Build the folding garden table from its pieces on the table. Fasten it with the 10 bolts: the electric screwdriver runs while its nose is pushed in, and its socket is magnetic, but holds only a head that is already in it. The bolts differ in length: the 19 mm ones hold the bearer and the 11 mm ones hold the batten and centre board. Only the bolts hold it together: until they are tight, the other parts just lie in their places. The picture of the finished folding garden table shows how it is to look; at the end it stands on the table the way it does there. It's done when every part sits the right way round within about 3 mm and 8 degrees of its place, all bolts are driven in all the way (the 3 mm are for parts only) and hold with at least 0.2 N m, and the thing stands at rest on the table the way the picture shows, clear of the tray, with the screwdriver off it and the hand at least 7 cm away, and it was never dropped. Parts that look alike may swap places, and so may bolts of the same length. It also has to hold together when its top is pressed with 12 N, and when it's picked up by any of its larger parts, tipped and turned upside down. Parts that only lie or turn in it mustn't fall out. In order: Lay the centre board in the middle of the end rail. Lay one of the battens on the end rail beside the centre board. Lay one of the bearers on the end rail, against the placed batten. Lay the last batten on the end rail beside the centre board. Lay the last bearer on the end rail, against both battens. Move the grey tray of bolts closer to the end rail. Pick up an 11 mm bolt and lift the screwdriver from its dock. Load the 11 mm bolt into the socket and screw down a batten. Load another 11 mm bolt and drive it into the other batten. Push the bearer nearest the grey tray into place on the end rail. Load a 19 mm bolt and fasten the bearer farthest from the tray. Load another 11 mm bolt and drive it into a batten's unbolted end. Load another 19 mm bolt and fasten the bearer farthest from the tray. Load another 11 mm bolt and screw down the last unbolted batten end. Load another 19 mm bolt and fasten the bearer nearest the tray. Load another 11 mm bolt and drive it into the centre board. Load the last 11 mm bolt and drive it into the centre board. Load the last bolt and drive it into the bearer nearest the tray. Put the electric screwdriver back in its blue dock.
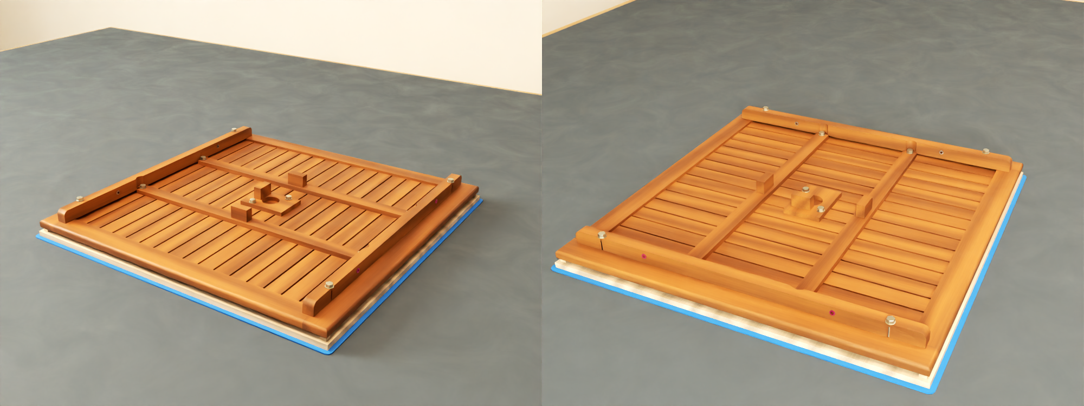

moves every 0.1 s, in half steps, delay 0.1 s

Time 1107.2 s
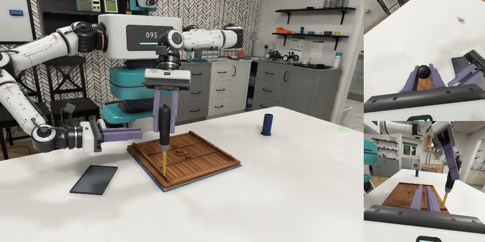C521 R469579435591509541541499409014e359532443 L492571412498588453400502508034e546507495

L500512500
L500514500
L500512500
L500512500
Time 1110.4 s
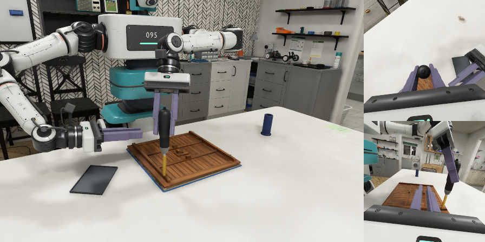C521 R469579435591509541541499409014e359532443 L492573412499588453400503508034e546508495

L500512500
L500512500
hold
L500512500
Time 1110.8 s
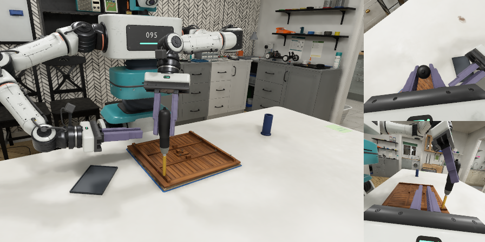C521 R469579435591509541541499409014e359532443 L492573412499588453400503508034e546508495

hold
hold
L500512500
hold
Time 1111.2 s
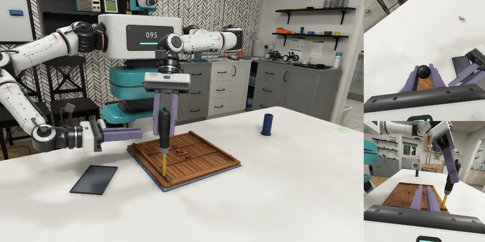C521 R469579435591509541541499409014e359532443 L492573412499588453400503508034e546508495

L500512500
hold
hold
L500512500
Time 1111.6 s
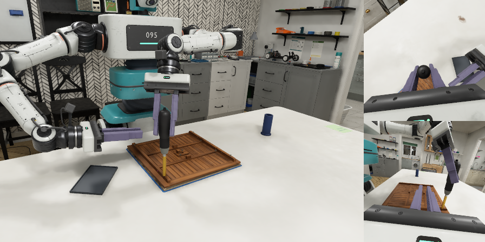C521 R469579435591509541541499409014e359532443 L492574412499588453400503508034e546508495

hold
hold
L502512499
hold
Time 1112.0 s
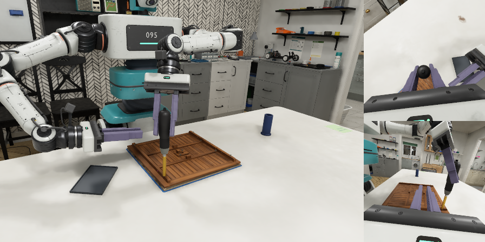C521 R469579435591509541541499409014e359532443 L492574412499588453400503508034e546508495

hold
hold
hold
hold
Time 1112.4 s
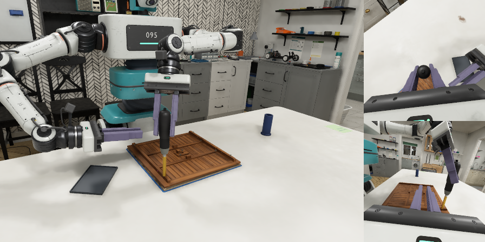C521 R469579435591509541541499409014e359532443 L492574412498588453400502508034e546508495

hold
hold
hold
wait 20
R498500492500502500526 L500510500
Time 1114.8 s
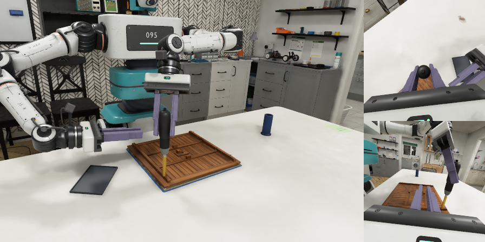C521 R469579435591509541541499409014e359532443 L492574412498588453400502508034e546508495

R497498481500504500500 L500506500
R494496462500506500500 L500498500
R490494442500510500500e504492494 L500488500
R490492431500514500500 L500478500
